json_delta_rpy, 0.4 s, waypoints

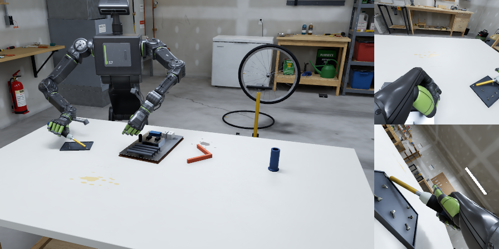R 607 -253 809, 68 -29 -68, 73 19 65, 0, tips 65 97 77, 21 31 75, 5 28 63, -11 28 59, -27 38 70. L 638 95 857, -17 -61 -77, -98 15 10, 0, tips 21 -44 80, 17 -47 124, 6 -44 74, -10 -40 66, -22 -38 60. Base. Camera 2139 335 1476, -93 4 -36, 4 100 0

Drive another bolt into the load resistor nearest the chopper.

{"right": {"position": {"x": 2.5, "y": 6.3, "z": -6.0}, "rotation": {"roll": 0.0, "pitch": 0.1, "yaw": -1.0}, "grip": 0.01, "thumb": {"thumb_x": -0.5, "thumb_y": -1.2, "thumb_z": 2.2}, "index": {"index_x": 0.2, "index_y": 0.1, "index_z": -4.5}, "middle": {"middle_x": 0.1, "middle_y": 2.3, "middle_z": -4.0}, "ring": {"ring_x": -0.1, "ring_y": 2.1, "ring_z": -3.6}, "little": {"little_x": -0.1, "little_y": 1.0, "little_z": -2.3}}, "left": {"position": {"x": -0.1, "y": 0.2, "z": 0.1}, "rotation": {"roll": -0.1, "pitch": 0.0, "yaw": 0.0}, "thumb": {"thumb_x": 0.1, "thumb_y": 0.0, "thumb_z": -0.1}, "index": {"index_x": -0.5, "index_y": 0.1, "index_z": -0.1}, "middle": {"middle_x": 0.0, "middle_y": 0.1, "middle_z": 0.6}, "ring": {"ring_x": 0.0, "ring_y": 0.0, "ring_z": -0.1}, "little": {"little_x": 0.0, "little_y": 0.1, "little_z": 0.0}}, "base": {"forward": 0.1, "left": 0.2, "turn_left": 0.0}}
